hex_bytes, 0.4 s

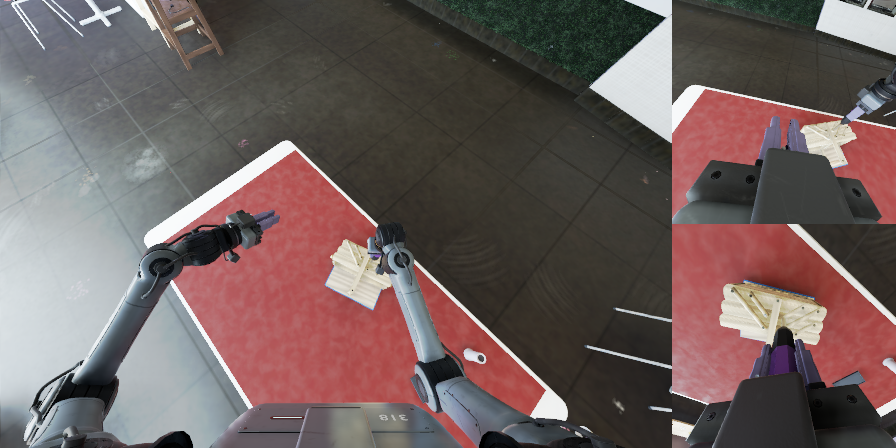R 154 818 200, -1 100 -1, 100 0 -5, 31. L -190 621 264, 60 53 60, 71 0 -71, 13. Base. Head 0 69. Camera 1125, 0 93 36, 100 0 0

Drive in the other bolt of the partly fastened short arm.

7F3801826800800800C58800800800800800800DC1800800800800800
